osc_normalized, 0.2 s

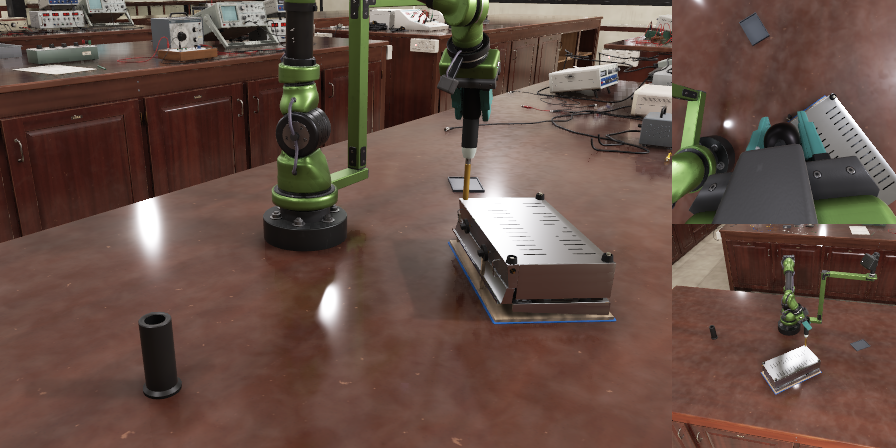R 272 161 263, -13 52 -85, 97 26 1, 39. Camera 789 -906 479, -58 74 -35, 79 62 0

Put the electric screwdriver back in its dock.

[0.000, 0.000, 0.000, 0.000, 0.000, 0.000, 0.39]
